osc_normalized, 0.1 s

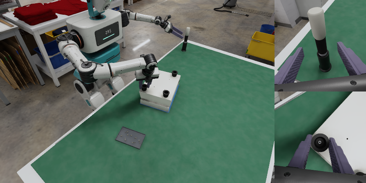R 461 -34 135, -27 23 -94, 65 76 0, 40. L 323 742 154, 77 44 -46, 49 -87 0, 80. Base. Camera 916 -694 840, -45 58 -68, 79 61 0

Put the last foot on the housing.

[-0.004, 0.000, -0.005, 0.000, 0.000, 0.000, 0.53, 0.000, 0.000, 0.000, 0.000, 0.000, 0.000, -0.25, 0.000, 0.000, 0.000]
